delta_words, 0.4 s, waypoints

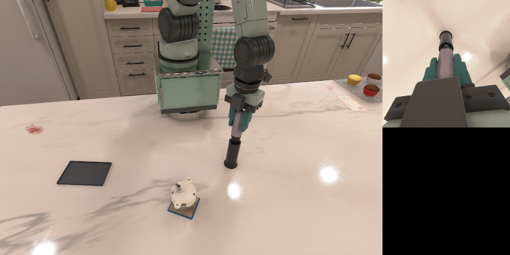R 153 413 524, -1 100 -1, -77 0 64, 32. Camera 596, 1 63 77, 100 -2 0

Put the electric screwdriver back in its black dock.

R down 11 tipleft 1 close 16
